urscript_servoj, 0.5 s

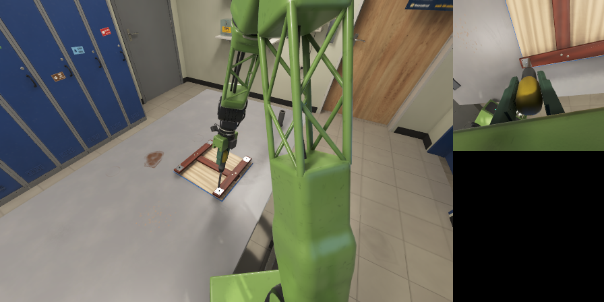R joints -12 24 130 20 34 -55, 581 159 180, -15 17 -97, 74 -63 -22, 34. Torso joints 580. Base. Head -5 42. Camera 23 187 748, 74 -7 -67, -9 -100 0
servoj([-0.2087, 0.4254, 2.2642, 0.3504, 0.5945, -0.9622])
rq_move(171)
set_torso([0.580])
set_base([0.000, 0.000, 0.0000])
set_head([-0.0886, 0.7332])

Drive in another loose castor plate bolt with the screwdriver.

servoj([-0.2455, 0.4026, 2.3006, 0.2999, 0.5145, -0.8921])
rq_move(200)
set_head([-0.0862, 0.7344])
